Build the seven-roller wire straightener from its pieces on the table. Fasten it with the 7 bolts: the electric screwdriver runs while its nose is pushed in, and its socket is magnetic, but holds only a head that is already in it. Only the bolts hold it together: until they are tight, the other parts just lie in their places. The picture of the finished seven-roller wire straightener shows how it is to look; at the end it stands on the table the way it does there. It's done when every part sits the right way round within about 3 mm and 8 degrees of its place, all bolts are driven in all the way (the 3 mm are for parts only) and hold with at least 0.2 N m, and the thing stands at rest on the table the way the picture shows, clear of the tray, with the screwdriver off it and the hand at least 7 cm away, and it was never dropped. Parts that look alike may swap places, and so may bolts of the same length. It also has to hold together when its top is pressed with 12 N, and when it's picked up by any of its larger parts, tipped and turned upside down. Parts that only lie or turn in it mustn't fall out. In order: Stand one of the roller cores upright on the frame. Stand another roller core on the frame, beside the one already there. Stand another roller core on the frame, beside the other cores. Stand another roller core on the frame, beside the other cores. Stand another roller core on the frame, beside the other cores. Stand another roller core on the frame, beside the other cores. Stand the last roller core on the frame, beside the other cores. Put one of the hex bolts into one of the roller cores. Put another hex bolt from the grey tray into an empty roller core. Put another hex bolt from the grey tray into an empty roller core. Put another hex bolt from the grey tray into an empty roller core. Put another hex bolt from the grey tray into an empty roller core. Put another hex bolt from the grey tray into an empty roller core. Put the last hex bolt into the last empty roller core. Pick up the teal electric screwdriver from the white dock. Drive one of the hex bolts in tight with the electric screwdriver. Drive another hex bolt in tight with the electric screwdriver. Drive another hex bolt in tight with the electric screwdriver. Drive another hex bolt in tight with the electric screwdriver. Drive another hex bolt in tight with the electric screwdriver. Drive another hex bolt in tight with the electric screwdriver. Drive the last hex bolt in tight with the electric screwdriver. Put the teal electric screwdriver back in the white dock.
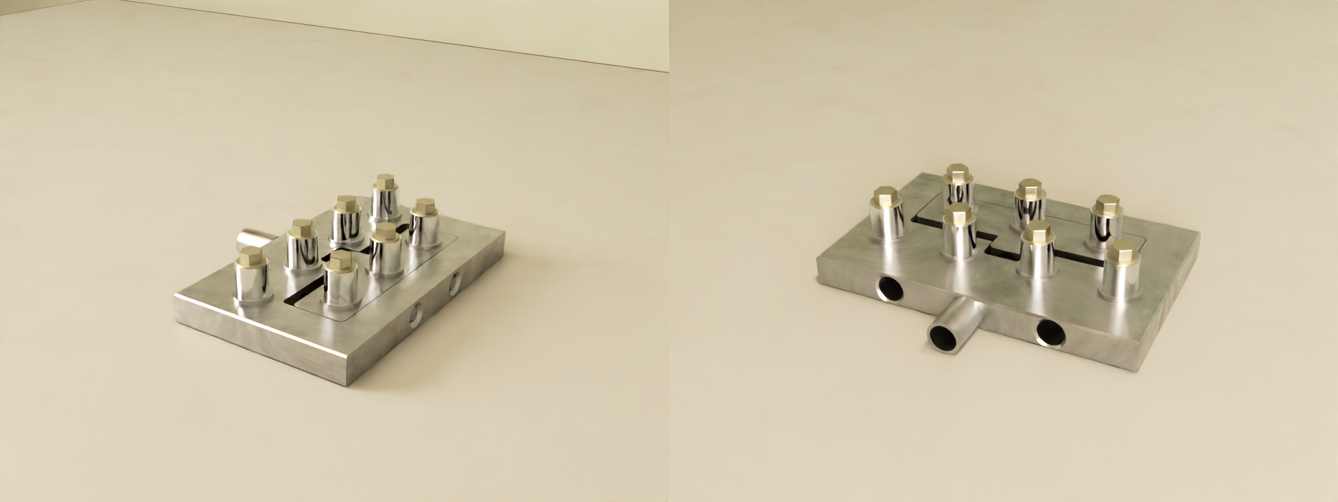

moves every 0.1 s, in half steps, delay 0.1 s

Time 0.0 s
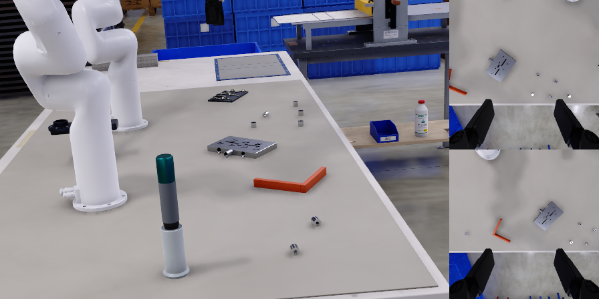C518 R488558675500600500497500600089e411515606 L490568746500600500497500600089e404512807

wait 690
L500502500
L504510503500498500500
L507522508500496500460
L512540514500490500460
L518558520500486500460
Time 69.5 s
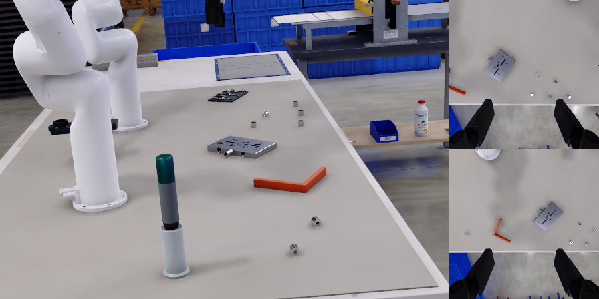C518 R488558675500600500497500600089e411515606 L491570746500600500496500600089e404512807

L525576525500482500460
L531590531500480500460
L531594531499480498460
L529596532499480498467
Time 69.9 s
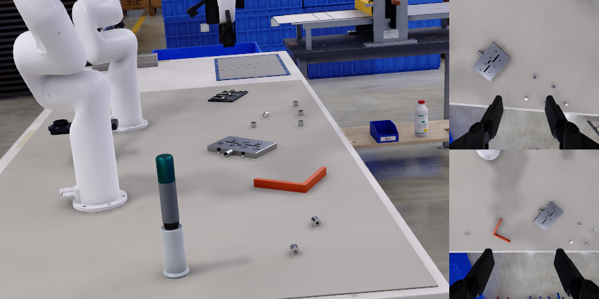C518 R488558675500600500497500600089e411515606 L496585751499600501484499599061e405511806

L530598529499478498500
L530600529499478498500
L530596529499478498500
L530598534499478498500
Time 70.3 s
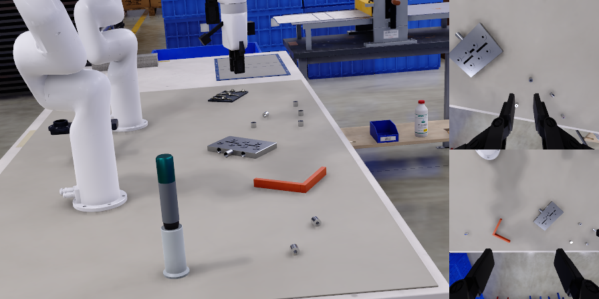C518 R488558675500600500497500600089e411515606 L503608758499600500467500594028e413511799

L531594531499480498500
L528594530499480498500
L522586524499484498500
L515576519501488497500
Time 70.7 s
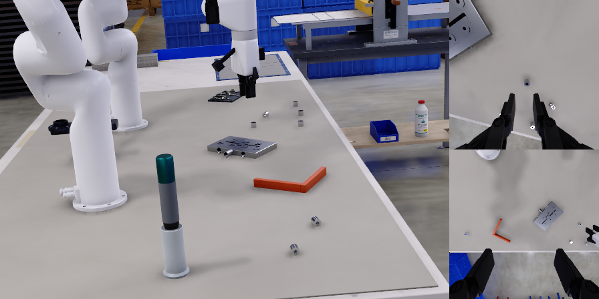C518 R488558675500600500497500600089e411515606 L509628764499600500453499588028e425512790

L511558512501492497500
L506536506
L503518501
hold
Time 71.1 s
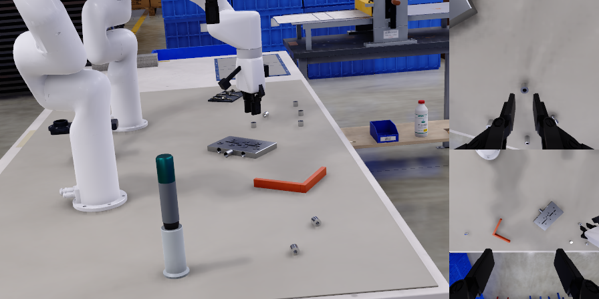C518 R488558675500600500497500600089e411515606 L511638766500600500449500586028e430514786

hold
hold
hold
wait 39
L500508500
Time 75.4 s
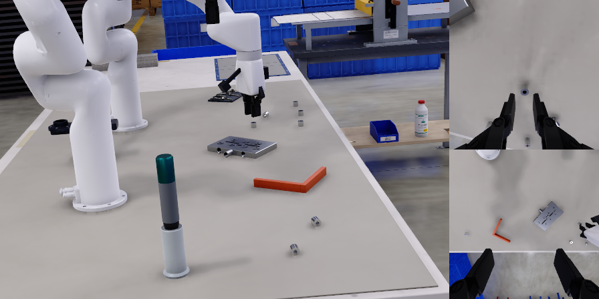C518 R488558675500600500497500600089e411515606 L511639766500600500449500586028e430514786

L501520502
L499530503
L499532503
L500524500
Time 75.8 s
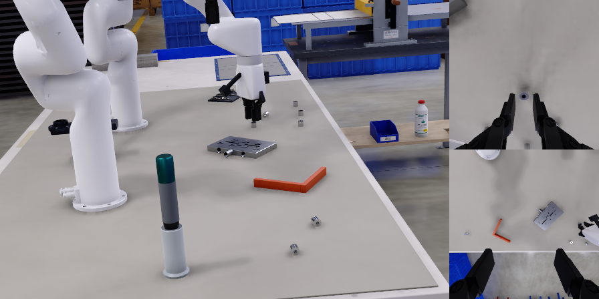C518 R488558675500600500497500600089e411515606 L511643767500600500449500586028e433515784

L500518500500500500472
hold
hold
hold
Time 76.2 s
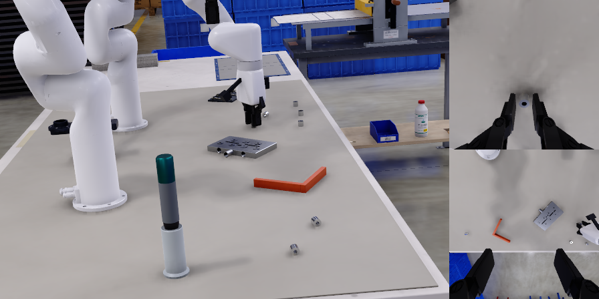C518 R488558675500600500497500600089e411515606 L511646767500600500449500586018e435516783

L500500500
hold
hold
hold
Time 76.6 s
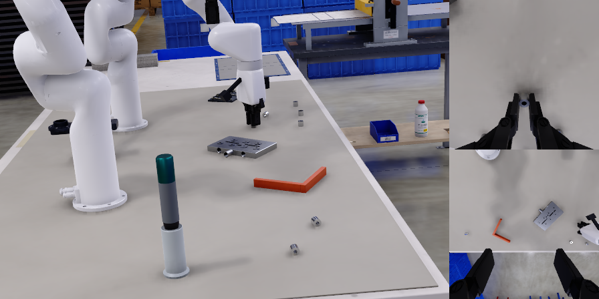C518 R488558675500600500497500600089e411515606 L511646767500600500449500586015e435516783

hold
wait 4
Le507498521
hold
hold
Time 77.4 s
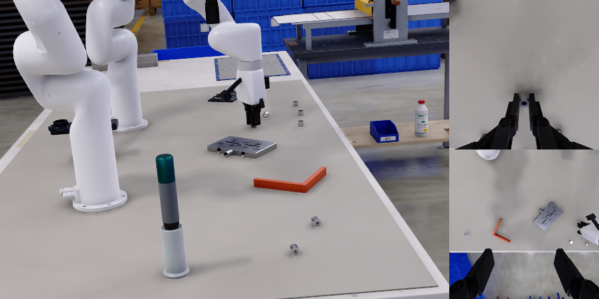C518 R488558675500600500497500600089e411515606 L511646767500600501449500586015e436516785

hold
hold
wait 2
R502502499502502499500 L500498500
R511506494504508500500 L500486500
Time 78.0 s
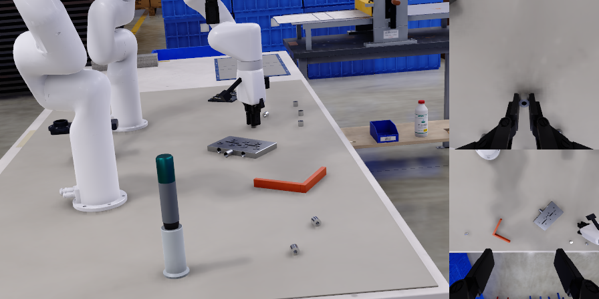C518 R488558675500600501497499600089e411515606 L511646767500600500449500586015e436516785

R523514488510516501460 L501470497497498499500
R540526481518528504460 L501452490491490500500
R554536473526538506460 L498442480482478501500
R568544465532546508460 L501444468470466503500
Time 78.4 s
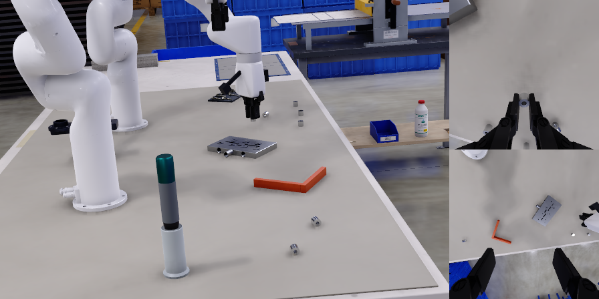C518 R494562672499600509512491599082e410515605 L511639765500600496445503584015e432514787

R575548461535552510460 L499458460463456507500
R575550461535554515460 L498472458457454510500
R575550461537552518500 L498476455458454511500
R574552460538550523500 L498484458459454516500
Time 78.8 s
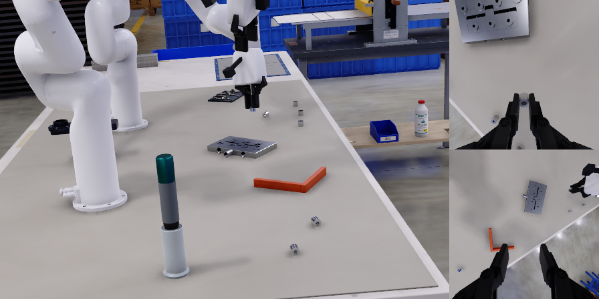C518 R511573663498593537552469580040e412515606 L510630756501594466419520555015e426512791

R575552459537550526500 L499484453458456519500
R576550463536548528500 L499486457457458521500
R570552469536546533500 L499486457455458527500
R550546487534544534500 L499486457456460528500
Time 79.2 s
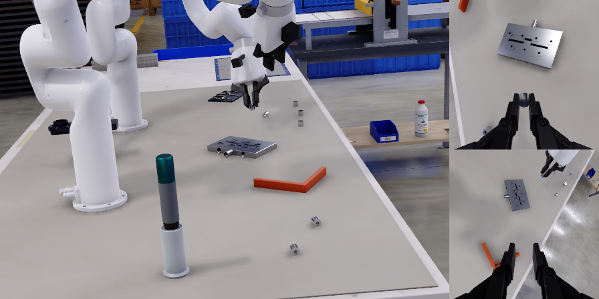C518 R525582656496581558579467552028e420513613 L510627747502582443405519525015e426512791

R528540510534542534500e572510645 L499484457457464530500
R511544528534540536500 L499486457456468533500
R495552537536538542500 L499486457455470538500
R479552553536534544500 L498486458455472538500
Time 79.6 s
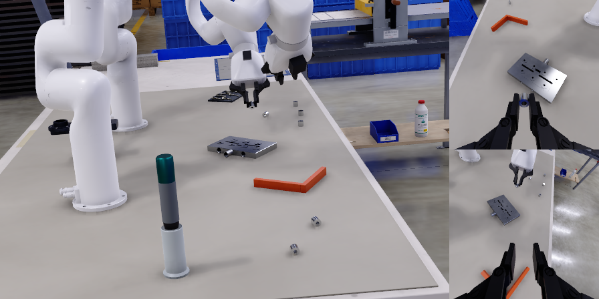C518 R529593660497561579598485516028e437515642 L510624737502558418400495494015e433514790

R471550555535530547500 L499484460458476539500
R465546560536526549500 L497486456457480542500
R460546565535524552500e532520530 L498484455455482543500
R458546569535520552500 L497486454456486545500
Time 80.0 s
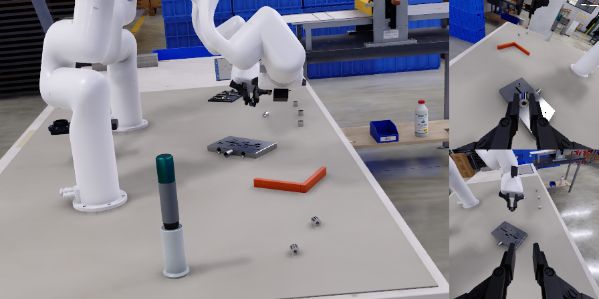C518 R523601671496541591599514498028e442517645 L509620729503535406407466485015e439516789

R453550573534516554500 L497486454456490545500
R456548574533514552500 L497488454460494540500
R456546579533510552500 L497490454466496534500
R462540576530506547500e542540539 L499494462478498523500e530522484
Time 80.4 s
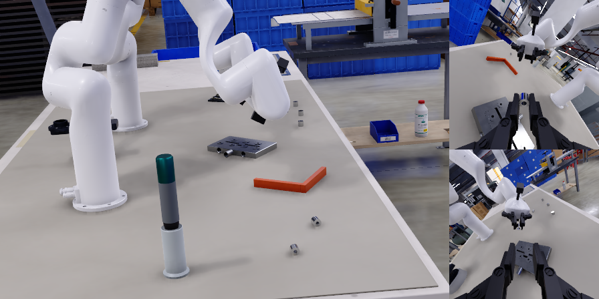C518 R515611686496516599586552495028e450523652 L509617719503507400423436493015e450522788

R470530566525504537500 L500498470489500513500
R480518552515502524500 L500500484
R491510534507502512500
R497502515
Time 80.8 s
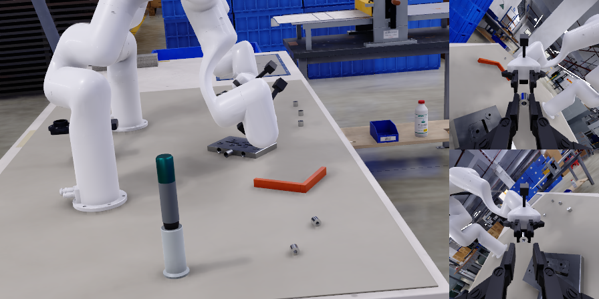C518 R510617699497500600571571502028e457530659 L509617714503500400429429498015e454525785

hold
hold
hold
hold
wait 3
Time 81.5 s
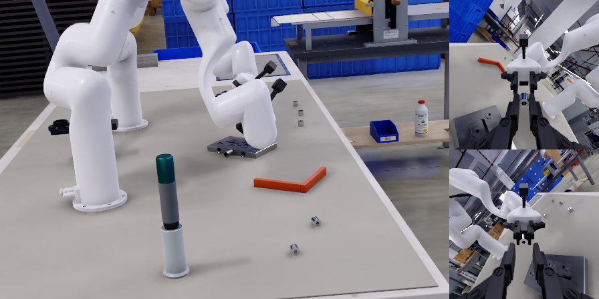C518 R509617700497500600571571502028e456529659 L509617714503500400429430498015e454525785

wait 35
R500500504
R500500513
R499500523
R498500526
R497500524
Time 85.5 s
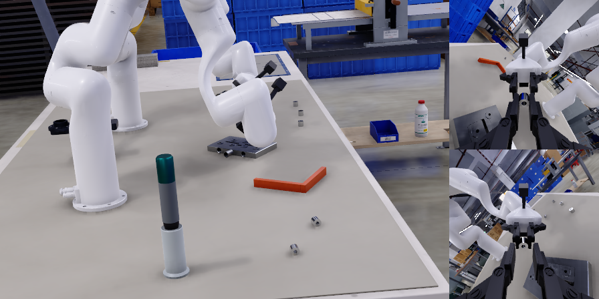C518 R509617704497500600571571502028e456529659 L509617714503500400429430498015e454525785

R499500519
R501500511500500500472
hold
R498500501
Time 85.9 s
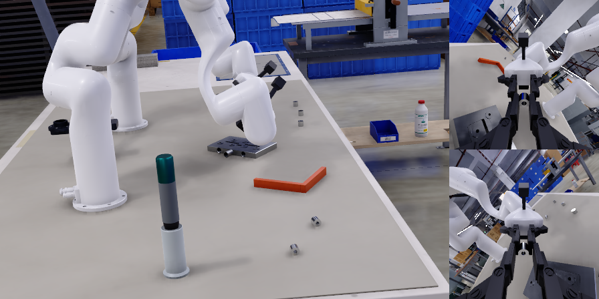C518 R509617707497500600571571502022e455529660 L509617714503500400429430498015e454525785

hold
L500498500
hold
hold
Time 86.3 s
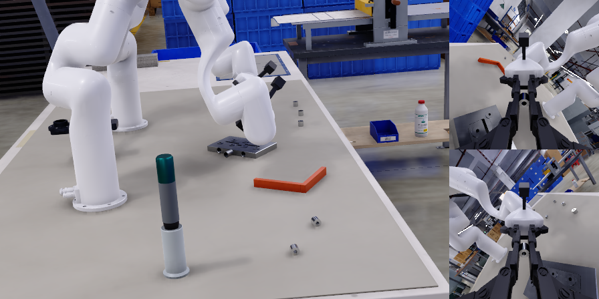C518 R509617707497500600571571502015e455529660 L509617714503500400429429498015e454525785

hold
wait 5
Re516480430
hold
hold
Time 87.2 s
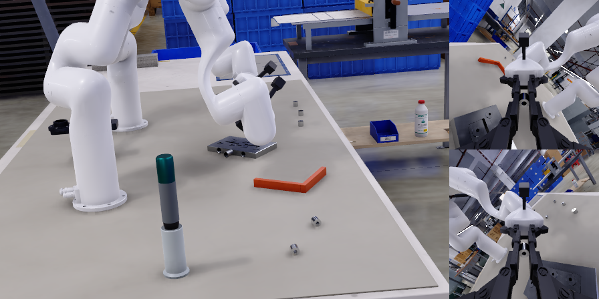C518 R509617707497500600570571503015e456527655 L509617714503500400429429498015e454525785

hold
hold
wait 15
L500500500498500501514
L500500500498500501513
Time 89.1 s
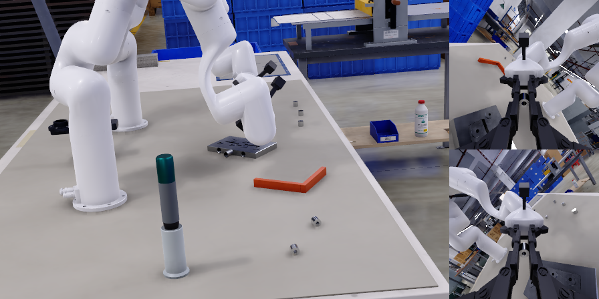C518 R509617707497500600571571502015e457526651 L509617714503500400429429498015e454525785

hold
hold
hold
R501500493 L499500510
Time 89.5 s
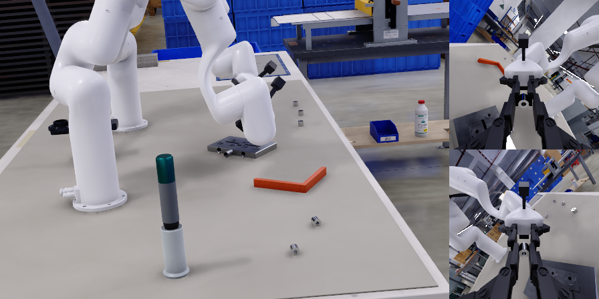C518 R509617707497500600571571502015e456526651 L509617714503500400429429498028e454525785

R500500484 L498500522
R494506485486500499500 L509502541512498500500
R482514501465500499500 L519508556525500500500
R473518517449500498500 L536514567543500499500
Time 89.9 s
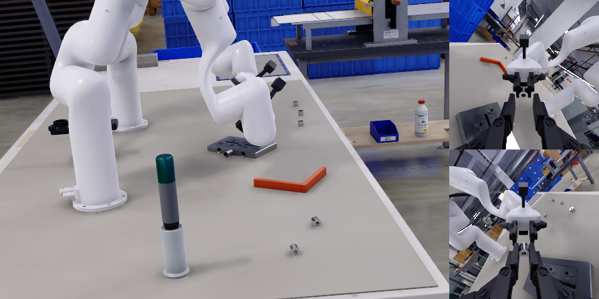C518 R508618704497507600571571498015e452523649 L510617719503505400430429494028e451523787

R466522521439500497500 L545524569558502502500
R467522523435500497500 L551520561564502504500
R469522522432500496500 L555524563568500504500
R467522523432500496500 L558524560570500503500
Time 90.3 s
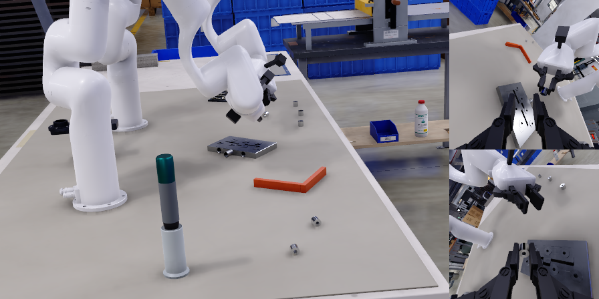C518 R502623709496547588571563469015e434514642 L519622734502543410431436468028e443519788

R466520521434500495500 L557522555570500503500
R467520523434500495500 L557522553569500501500
R470518523436500496500 L556524552569500501500
R468518524438500495500 L556526552567500502500
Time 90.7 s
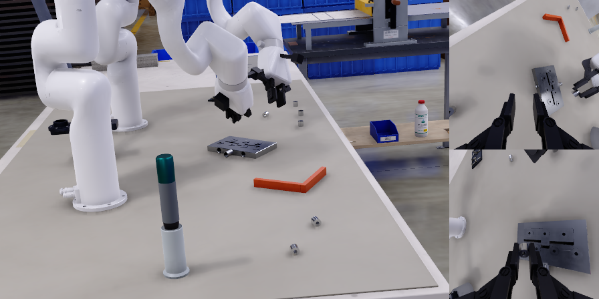C518 R495628712497582557572541444015e427512641 L531627746501580440431457441028e443519784

R469520522441500496500 L553526551564500501500
R466524521441498496500 L554530553564500501500e530530447
R472526515445500496500 L546536548560502501500
R480524509458502498500 L534536534547502502500
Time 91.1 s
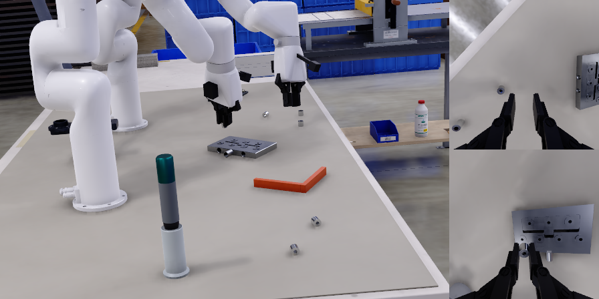C518 R488632717499598518573513433015e427513647 L542633757500598481432487428028e449525775

R488522507472500499500 L521532522530500502500
R495516503484500500500 L509524509
L504514503506500499500
R498502501 L502504499
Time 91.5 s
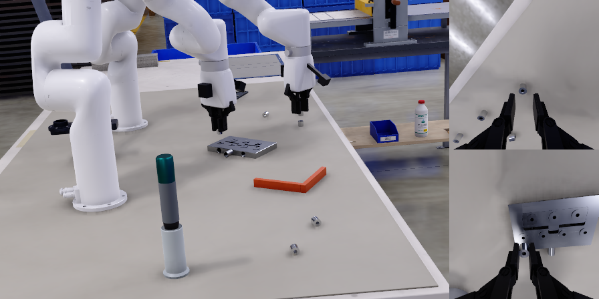C518 R486636718500600501573500431015e428515653 L546638761499600499432499427028e453529771

R500500500
hold
hold
hold
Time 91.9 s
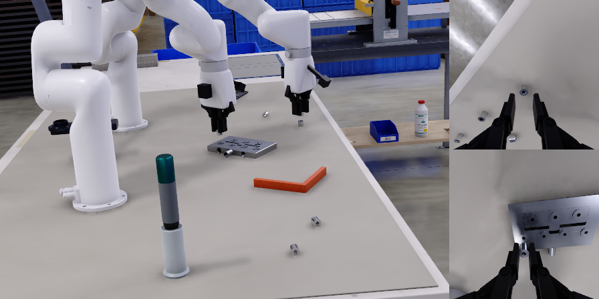C518 R486636718500600500573500431015e428515653 L547639761500600500432500427028e453529770

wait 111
R500506500 L500508500
R501516502 L499520503
R499524503 L499532503
R499524503 L499534503
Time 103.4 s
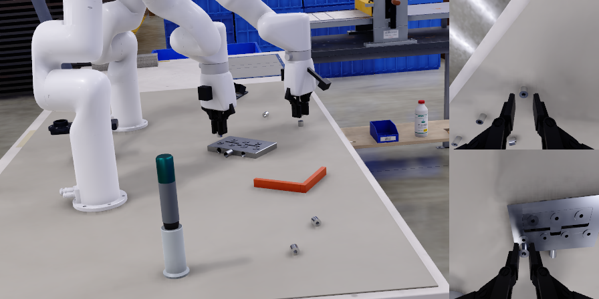C518 R486639719500600500573500431015e429516655 L546642762500600500432500427028e454530770

R500520500 L500530500
R499514498 L499522503
R500508500 L503512501
hold
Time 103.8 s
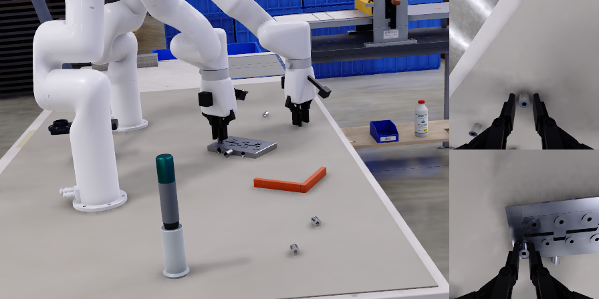C518 R486642719500600500573500431015e430517657 L547647762500600500432500427028e456532769

L499502498500500500472
hold
hold
hold
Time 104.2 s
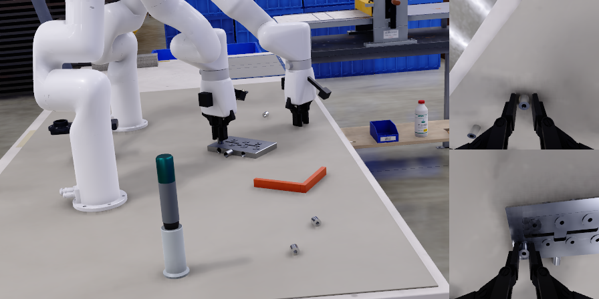C518 R486642719500600500573500431015e430517657 L546647762500600500432500427016e456532769

hold
hold
hold
hold
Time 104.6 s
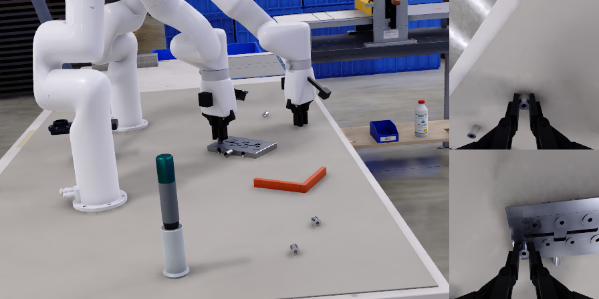C518 R486642719500600500573500431015e430517657 L546647762500600500432500427015e456532769

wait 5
Re518498488 Le512490543
hold
hold
hold
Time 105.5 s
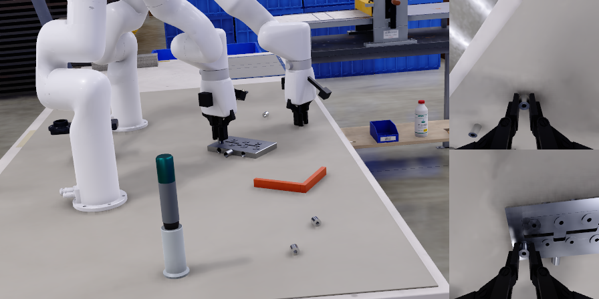C518 R486642719500600500573500431015e432517656 L547647762500600501432501427015e457531774

hold
hold
hold
hold
hold
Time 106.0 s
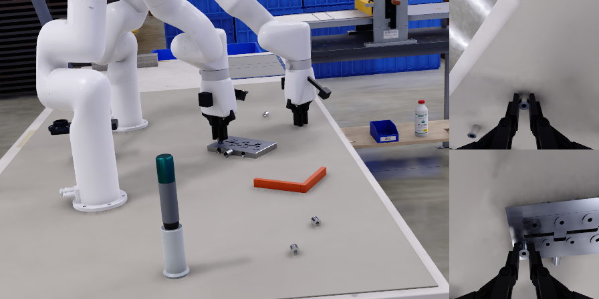C518 R486642719500600500573500431015e432517656 L546647762500600500432500427015e457531774

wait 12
R500502500500500500514
R500502500500500500509
hold
R500500500
hold
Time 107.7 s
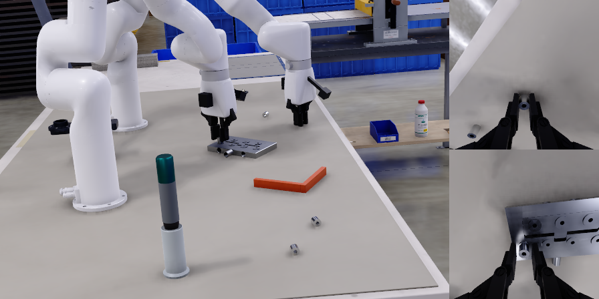C518 R486642719500600500573500431025e432517656 L546647762500600500432500427015e457531774

hold
R500494500 L500494500
R500482500 L500482500
R505470488500498500500 L494464494
R512462468500492500500 L482450485
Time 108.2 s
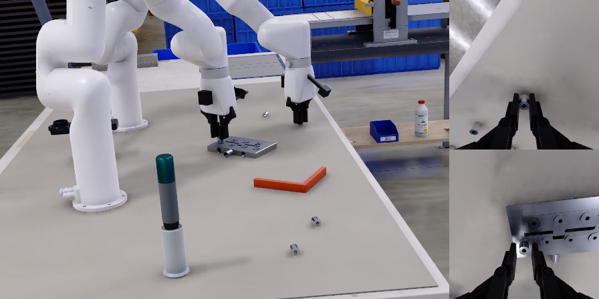C518 R486640718500600500573500432024e432516655 L546645762500600500432500427015e457530775

R524466439500488500504 L465446465
R533476418500482500500 L446456447
R536486403500480500500 L430470431
R536492398500478500500 L420482425
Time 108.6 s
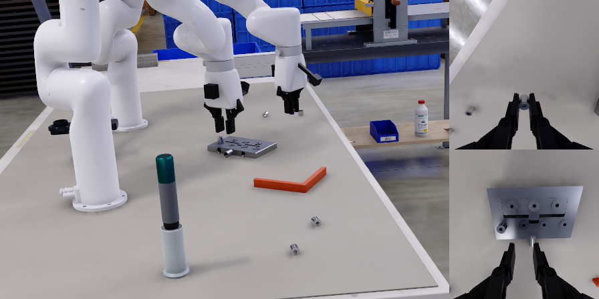C518 R492633702501600500581500441029e428513643 L535635751500600500432500427015e446522776

R537496400498478501500 L420488425
R537498400499480503500 L423496426
R538498399500480500500 L422498424
R537500398500480500500 L420502425
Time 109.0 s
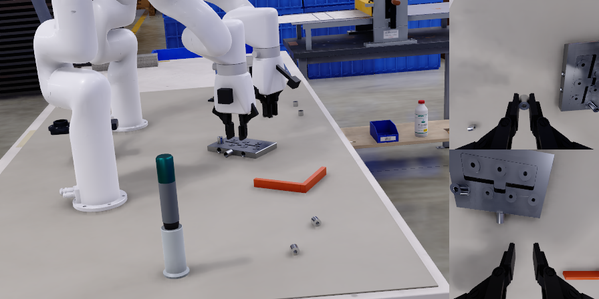C518 R500633680500600500589500454028e426511636 L518633735500600501432500427015e437518776

R535500401500478500500 L423502426
R536500398500478500500 L422506424
R537502400500478500500 L428506430
R537502400498480501500 L434510438
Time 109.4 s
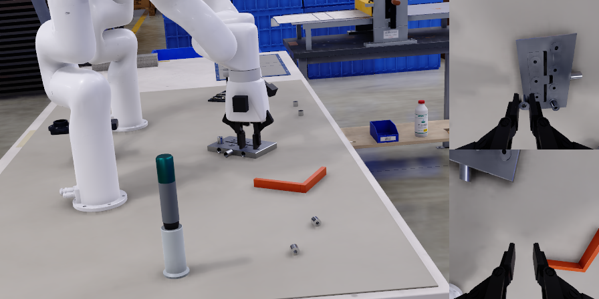C518 R506633662500600501595500468028e425511632 L504634722500600501432501427015e432517775

R538502399498480501500 L450512450
R540500398499478498500 L465518465
R538500399499478498500 L485514485
R537500400500480500500 L493508495498500501500
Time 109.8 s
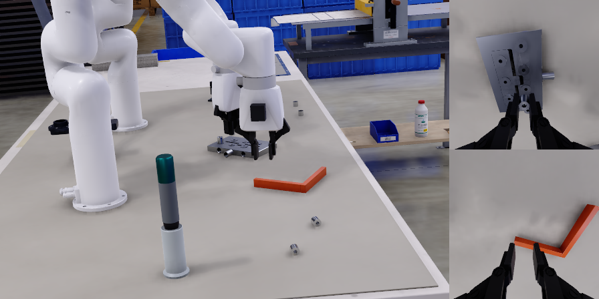C518 R515633637500600500599500485028e429512631 L494637713500600501432501427015e431517772

R537500400500480500500 L499500498
R537500398500478500500
R537500400500478500500 L503498501
R538500402499480498500e546514514
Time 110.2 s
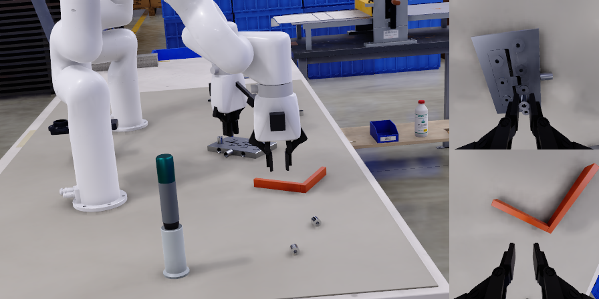C518 R522633616500600501600500501028e436514632 L494637712500600500432500427015e430517772

R537504400497478499500
R537506405498478501500
R535512406500480500500
R531518415500482500500
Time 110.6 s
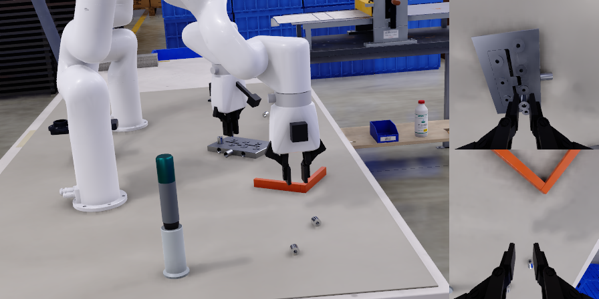C518 R529634598500600500599500514028e445517634 L494637712500600500432500427015e430517772

R523524437499486498500
R515524465499492498500
R505520484
hold
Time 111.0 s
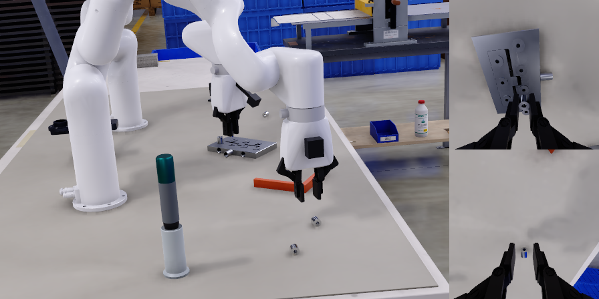C518 R533639586500600500597500523028e455522632 L494637712500600500432500427015e430517772

hold
hold
hold
hold
R500500500
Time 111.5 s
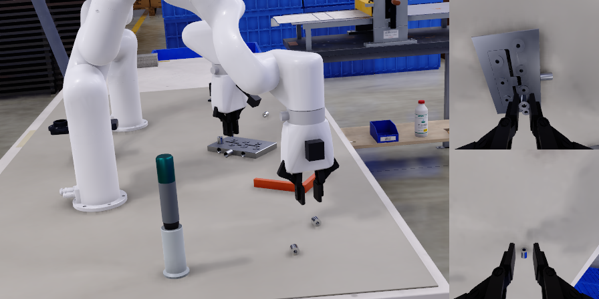C518 R533639586500600500597500523028e456522632 L494637712500600500432500427015e431517772

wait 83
R501504497 L500504500
R504516486500498500500 L500514500
R505528479 L500522500
R504536477 L500524500
R505536484 L502520499
